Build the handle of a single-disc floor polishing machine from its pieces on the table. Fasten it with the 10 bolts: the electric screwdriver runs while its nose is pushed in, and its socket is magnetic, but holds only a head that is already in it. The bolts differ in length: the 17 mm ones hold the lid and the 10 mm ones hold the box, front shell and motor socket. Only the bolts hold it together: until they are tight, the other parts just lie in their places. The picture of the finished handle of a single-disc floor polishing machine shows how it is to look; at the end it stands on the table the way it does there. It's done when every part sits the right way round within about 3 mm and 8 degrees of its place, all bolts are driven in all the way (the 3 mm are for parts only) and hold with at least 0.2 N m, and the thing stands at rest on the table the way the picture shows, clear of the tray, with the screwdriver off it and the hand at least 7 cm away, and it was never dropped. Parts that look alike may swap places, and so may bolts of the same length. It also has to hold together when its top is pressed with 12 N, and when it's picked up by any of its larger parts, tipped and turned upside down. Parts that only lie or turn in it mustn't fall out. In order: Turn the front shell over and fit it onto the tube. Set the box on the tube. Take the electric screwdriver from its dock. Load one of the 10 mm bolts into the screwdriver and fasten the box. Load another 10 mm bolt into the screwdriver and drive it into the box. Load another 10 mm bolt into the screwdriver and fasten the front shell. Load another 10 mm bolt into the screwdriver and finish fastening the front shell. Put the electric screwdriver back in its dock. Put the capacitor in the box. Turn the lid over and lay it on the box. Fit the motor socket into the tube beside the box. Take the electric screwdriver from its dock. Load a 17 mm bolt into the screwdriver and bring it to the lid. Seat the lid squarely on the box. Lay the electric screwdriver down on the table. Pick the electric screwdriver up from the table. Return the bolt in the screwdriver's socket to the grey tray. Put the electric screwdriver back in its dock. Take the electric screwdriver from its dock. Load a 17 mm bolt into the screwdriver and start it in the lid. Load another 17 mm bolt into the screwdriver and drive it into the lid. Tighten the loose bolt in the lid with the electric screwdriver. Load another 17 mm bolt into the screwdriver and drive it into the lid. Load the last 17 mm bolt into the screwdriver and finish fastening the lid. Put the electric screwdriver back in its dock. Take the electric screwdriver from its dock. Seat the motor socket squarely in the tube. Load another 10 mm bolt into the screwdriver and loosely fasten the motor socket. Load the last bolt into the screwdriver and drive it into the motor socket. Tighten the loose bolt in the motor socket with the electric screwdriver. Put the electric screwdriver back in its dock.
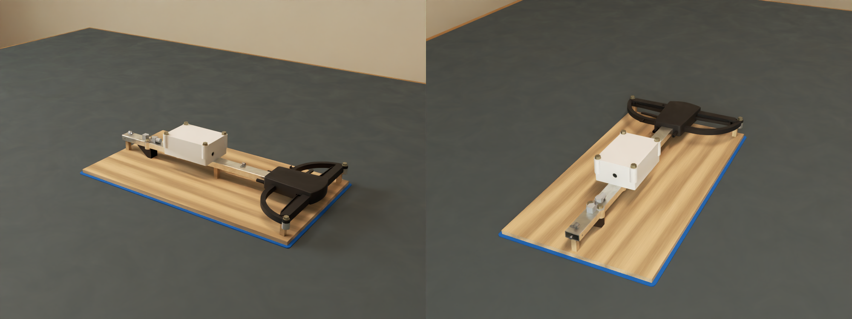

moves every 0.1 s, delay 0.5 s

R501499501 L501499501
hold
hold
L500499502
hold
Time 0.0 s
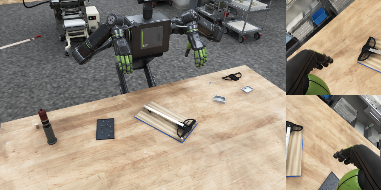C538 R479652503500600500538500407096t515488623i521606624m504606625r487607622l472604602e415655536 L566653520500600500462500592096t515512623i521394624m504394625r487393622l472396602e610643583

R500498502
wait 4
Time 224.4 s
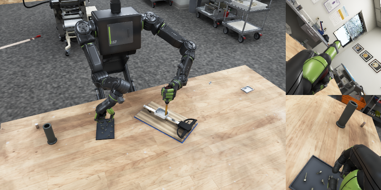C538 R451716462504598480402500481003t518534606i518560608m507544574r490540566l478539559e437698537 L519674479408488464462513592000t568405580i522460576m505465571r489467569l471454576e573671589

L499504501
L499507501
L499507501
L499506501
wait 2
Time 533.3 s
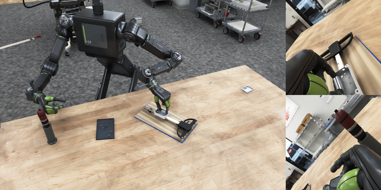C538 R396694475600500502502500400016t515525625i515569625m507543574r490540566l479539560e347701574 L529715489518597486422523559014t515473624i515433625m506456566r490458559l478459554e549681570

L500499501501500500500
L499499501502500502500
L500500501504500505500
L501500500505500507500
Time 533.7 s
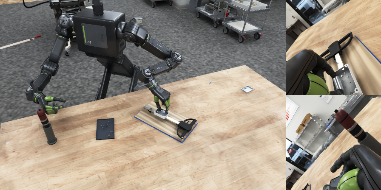C538 R396694475600500502502500400016t515525625i515569625m507543574r490540566l479539560e347701574 L529715489518597486422523559014t515473624i515433625m506456566r490458559l478459554e549681570

L501500499505500507500
L501501499504500506500
L500501500503500504500
L500501501
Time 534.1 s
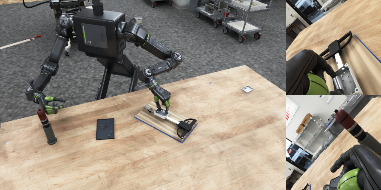C538 R396694475600500502502500400016t515525625i515569625m507543574r490540566l479539560e347701574 L529715489514598489422518559014t516473624i515433625m506456566r490458559l478459554e549682570

Lt500497499i501502499
Lt500499500i500500501
Lt500502500i500498500
Lt500502500i500498500
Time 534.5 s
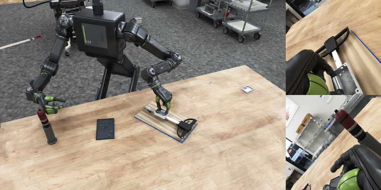C538 R396694475600500502502500400016t515525625i515569625m507543574r490540566l479539560e347701574 L529715489506600495420507560014t516474625i515434625m506456566r490458559l478459554e548682569

hold
hold
hold
Lt500501500i499497500
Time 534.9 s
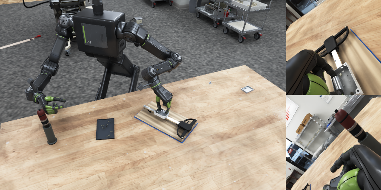C538 R396694475600500502502500400016t515525625i515569625m507543574r490540566l479539560e347701574 L529715489506600495420507560016t515475625i515433626m506456566r490458559l478459554e548682569

L499500501t500504500i499494500
Lt500505500i499493501
L498500502t500506500i500492501
Li500492501
Li499493501
Lt498506501i500493501
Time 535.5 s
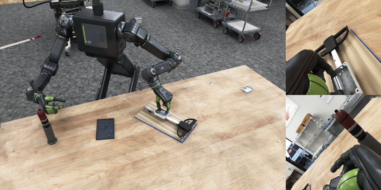C538 R396694475600500502502500400016t515525625i515569625m507543574r490540566l479539560e347701574 L529716489506600495420507560017t516476624i515433625m506456566r490458559l478459554e548682569

Li499492501
Lt497507501
L500497501
L501494501t497508501i500491501e503496499
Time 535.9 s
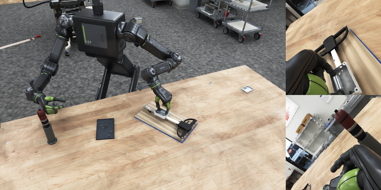C538 R396694475600500502502500400016t515525625i515569625m507543574r490540566l479539560e347701574 L529716489506600495420507560019t517477624i515430625m506456566r490458559l478459554e548682569

L501487502
L501481502t497506500
L499477501t496503500i500501500
L498477501t499497499i500505499m500501503r500500502l500500502
L498484501t501495499i500506499m500501505r500502503
Lt501495500m500500506r500502504
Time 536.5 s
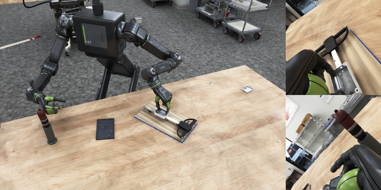C538 R396694475600500502502500400016t515525625i515569625m507543574r490540566l479539560e347701574 L529714489506600496420507560027t517482625i515424626m506456566r490458559l478459554e549681569

Lt501497500m500500504r500502503l500500502
Lr500500502
Lm500500502r500500502l500500502
hold
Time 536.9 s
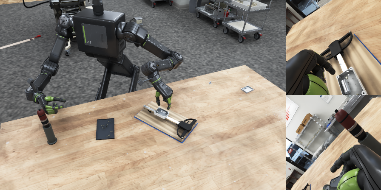C538 R396694475600500502502500400016t515525625i515569625m507543574r490540566l479539560e347701574 L529706489506600495420507560027t514483625i515426625m506456568r490458560l478459555e550679566

Lr500500502
Lr500499501l501502502
hold
Ll500501501
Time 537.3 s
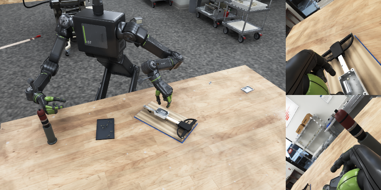C538 R396694475600500502502500400016t515525625i515569625m507543574r490540566l479539560e347701574 L529705489506600496420507560021t515479624i515428625m506457574r490460566l478459558e550679566

hold
hold
Ll501500500
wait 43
L500499501
L503500501503497504500
L507502501507494509500e500498495
L513505500513489515500e506487490
L519507500518484520500e511474485
L522508501523482522500e514462481
L521508502524482522500e514453479
L514506502518487516500e509461483
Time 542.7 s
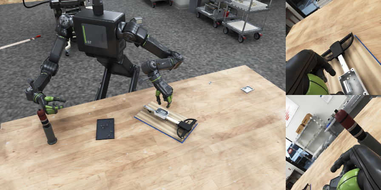C538 R396694475600500502502500400016t515525625i515569625m507543574r490540566l479539560e347701574 L530706489501600499418502558021t515479624i515428625m506457574r490460566l479461559e549679565

L508502501511493509500e504474488
L504501501507496505500e502480490
L504502502507496505500
L505502502507496505500
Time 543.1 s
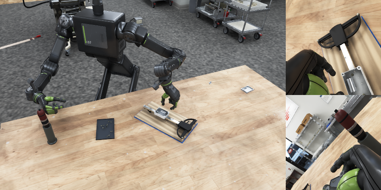C538 R396694475600500502502500400016t515525625i515569625m507543574r490540566l479539560e347701574 L537710490470593524413464533021t515479624i515428625m506457574r490460566l479461559e555664558

L504502501507497505500
L504502501507497505500e498477486
L507501501507495505500
L509501502508494505500
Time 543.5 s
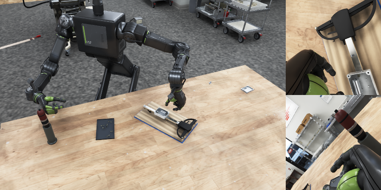C538 R396694475600500502502500400016t515525625i515569625m507543574r490540566l479539560e347701574 L540711491455582534416447515021t515479624i515428625m506457574r490460566l479461559e556655553

L505504503508496505500
hold
hold
hold
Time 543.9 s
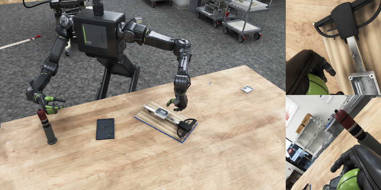C538 R396694475600500502502500400016t515525625i515569625m507543574r490540566l479539560e347701574 L542712491446574540420440505021t515479624i515428625m506457574r490460566l479461559e555649548

hold
hold
hold
hold
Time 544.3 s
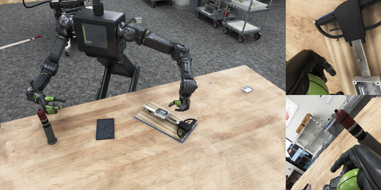C538 R396694475600500502502500400016t515525625i515569625m507543574r490540566l479539560e347701574 L544713491440567543424435495021t515479624i515428625m506457574r490460566l479461559e553655546

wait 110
L501497501
L504496501e501495499
L507495502
L508494502e501492499
L506495502
hold
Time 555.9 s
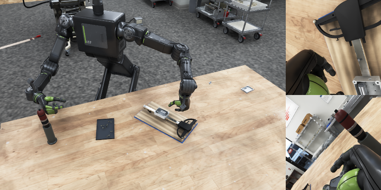C538 R396694475600500502502500400016t515525625i515569625m507543574r490540566l479539560e347701574 L544713491440568543424436496021t515479624i515428625m506457574r490460566l479461559e553655546

hold
hold
hold
hold
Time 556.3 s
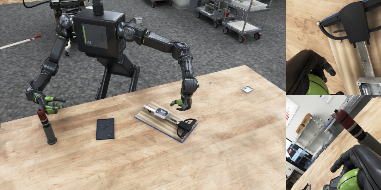C538 R396694475600500502502500400016t515525625i515569625m507543574r490540566l479539560e347701574 L547711491440568543424436496021t515479624i515428625m506457574r490460566l479461559e554652546

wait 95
L497498500500497498500
L494497499501493496500
L488496498501488493500
L483496498501484491500
L481495497502480489500e498501495
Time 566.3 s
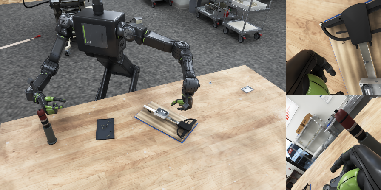C538 R396694475600500502502500400016t515525625i515569625m507543574r490540566l479539560e347701574 L547711491440568543424436496021t515479624i515428625m506457574r490460566l479461559e554652546

L480495496502478489500
L480495496502477490500e496503493
L479496496502477491500e496501492
L479496496501476492500
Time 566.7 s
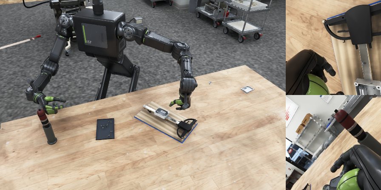C538 R396694475600500502502500400016t515525625i515569625m507543574r490540566l479539560e347701574 L543711490441573534420443482021t515479624i515428625m506457574r490460566l479461559e553653545

L480496496501477493500e496503493
L483498497501480495500
L486501498501484496500
L491504499500490498500
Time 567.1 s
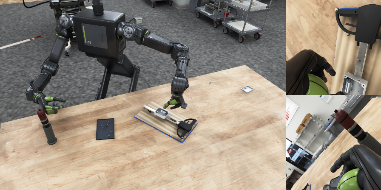C538 R396694475600500502502500400016t515525625i515569625m507543574r490540566l479539560e347701574 L534710487444581517423457454021t515479624i515428625m506457574r490460566l479461559e552653542

L496504500500495499500
hold
hold
hold
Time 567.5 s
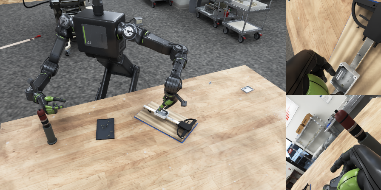C538 R396694475600500502502500400016t515525625i515569625m507543574r490540566l479539560e347702574 L527710484448586502436464432021t515479624i515428625m506457574r490460566l479461559e550655540

hold
hold
hold
hold
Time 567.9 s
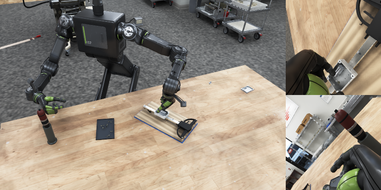C538 R396694475600500502502500400016t515525625i515569625m507543574r490540566l479539560e347702574 L526711484449586500439464429021t515479624i515428625m506457574r490460566l479461559e550656540

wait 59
L499500501e500497499
L499501501
L500502501
L500503502
L500502502
L499501501
Li500498501
hold
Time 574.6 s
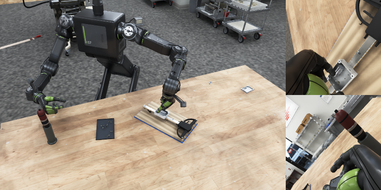C538 R396694475600500502502500400016t515525625i515569625m507543574r490540566l479539560e347701574 L526712484449586500439464429021t515479624i515428625m506457574r490460566l479461559e550655540

Li500497501
Li499496501
hold
Li499495501
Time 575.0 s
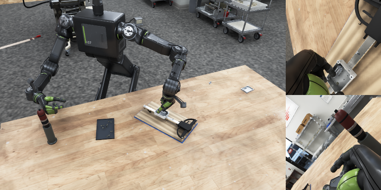C538 R396694475600500502502500400016t515525625i515569625m507543574r490540566l479539560e347701574 L526713484449586500439464429020t515479624i515430625m506457574r490460566l479461559e550655539

hold
Li500494500
hold
Li500493500
